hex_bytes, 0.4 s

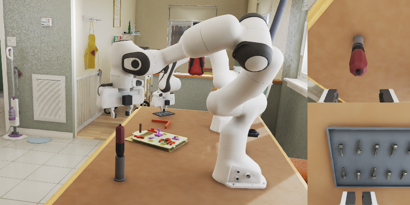R 95 544 2229, 0 100 0, 79 0 62, 9. L -117 309 1170, 0 100 0, 78 0 63, 52. Camera 590, 1 22 98, 100 -4 0

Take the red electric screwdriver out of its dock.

8007FF800800800800E247F67FE8CC80080080059A
